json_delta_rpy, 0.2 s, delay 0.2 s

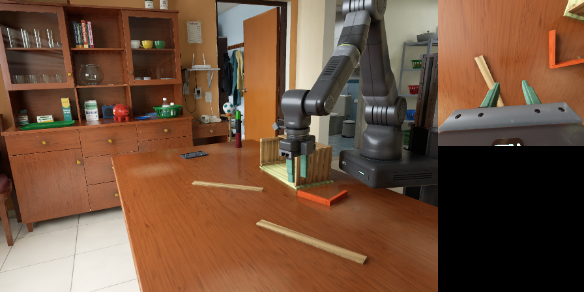R 490 240 909, -5 -3 -100, -86 -51 5, 48. Base. Camera 795 1053 1210, -8 -97 -23, -100 9 -3

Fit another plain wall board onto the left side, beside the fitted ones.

{"arm": {"position": {"x": -4.5, "y": 41.9, "z": -19.8}, "rotation": {"roll": 0.9, "pitch": -0.7, "yaw": 3.6}}}
